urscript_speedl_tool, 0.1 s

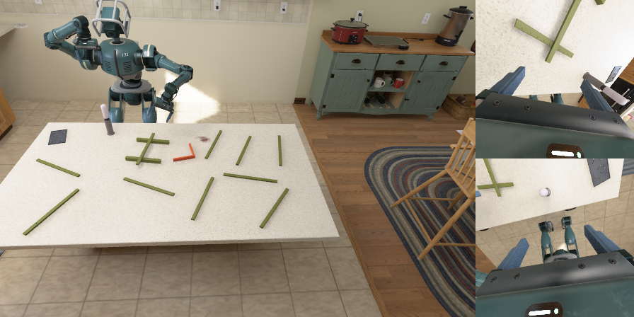R -817 691 1668, 0 100 0, -100 0 -7, 110. L -445 987 1562, -45 89 -9, -87 -46 -19, 110. Base. Camera 1150, 3 64 77, 100 -5 0

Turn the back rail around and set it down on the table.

speedl(in_tool([0.000, 0.000, 0.000, 0.00, 0.00, 0.00]), a=5) # right
rq_move(0) # right
speedl(in_tool([0.087, 0.099, 0.056, 0.50, 0.04, 0.42]), a=5) # left
rq_move(0) # left
set_base([0.000, 0.000, 0.00])
